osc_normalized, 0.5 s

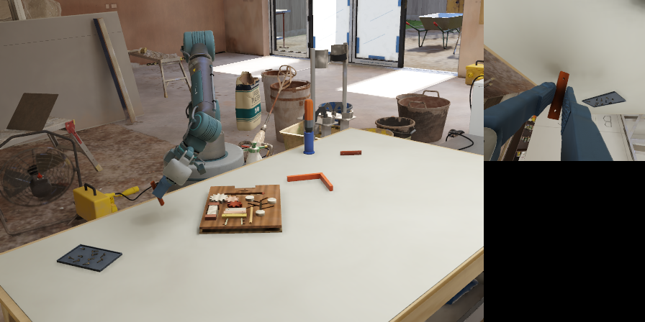R 412 -484 101, -36 -51 -78, 76 -64 6, 16. Base. Camera 1691 -1251 713, -71 62 -34, 67 74 -5

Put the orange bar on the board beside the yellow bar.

[0.388, 0.187, 0.028, 0.338, -0.430, 0.065, 0.74, 0.000, 0.000, 0.000]
